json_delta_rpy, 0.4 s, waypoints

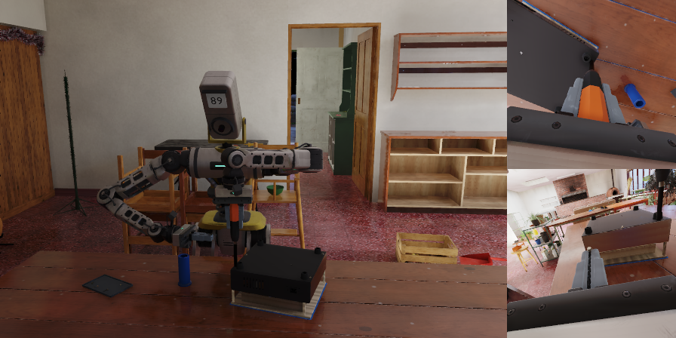R 284 -36 133, 17 98 0, 98 -17 0, 2. L 486 87 258, 0 1 -100, 3 -100 -1, 27. Base. Camera 1741 262 702, -97 -9 -21, -9 100 -1

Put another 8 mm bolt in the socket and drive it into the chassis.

{"right": {"position": {"x": 1.2, "y": 0.5, "z": -0.9}, "rotation": {"roll": 0.0, "pitch": 0.1, "yaw": 0.0}, "grip": 0.00}, "left": {"position": {"x": 0.0, "y": 0.0, "z": -2.0}, "rotation": {"roll": -0.3, "pitch": -0.2, "yaw": -0.9}, "grip": 0.07}, "base": {"forward": -0.6, "left": 0.0, "turn_left": 0.0}}
